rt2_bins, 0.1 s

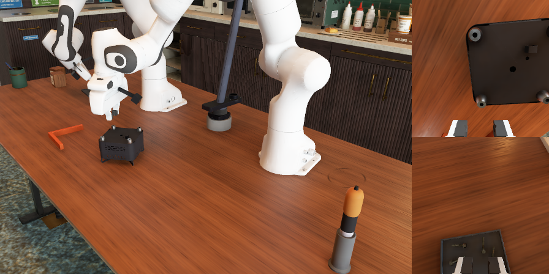R 191 -715 835, -58 19 -79, 30 95 1, 16. L 418 -94 896, 0 -2 -100, 83 56 -1, 28. Camera 975 980 1368, -61 -66 -43, -74 67 1

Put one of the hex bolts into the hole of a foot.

0 127 128 126 129 133 126 213 128 128 128 128 128 128 166
